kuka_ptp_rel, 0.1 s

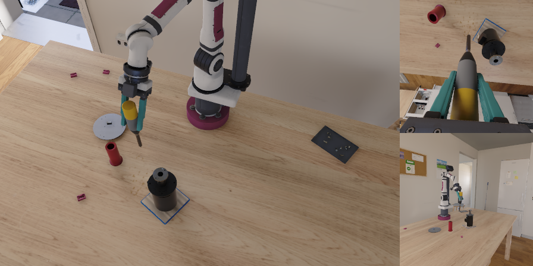R joints 23 -9 116 -3 56 -44, 351 -107 322, 45 -2 -89, 1 100 -2, 37. Camera 844 283 1118, -54 -20 -82, -34 94 -1

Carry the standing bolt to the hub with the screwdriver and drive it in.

PTP_REL {A1 -4.19, A2 0.78, A3 -2.94, A4 -3.61, A5 1.70, A6 5.00}
GRIP(0.0)
